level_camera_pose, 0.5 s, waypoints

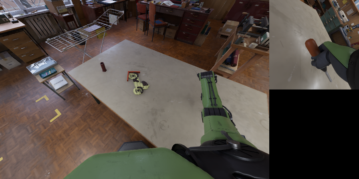R 540 620 356, -14 96 -23, 98 9 -20, 1, tips 15 45 122, 23 62 122, 6 60 123, -10 44 57. Base. Head -5 54. Camera 1446, 0 81 59, 100 0 0
R635655339486596477598509480001t500500500i500500500m500500500r500500500 B500500500 E500500

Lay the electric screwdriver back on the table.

R652663322492596472595499470000t499517493i499493498m499492495r500499500
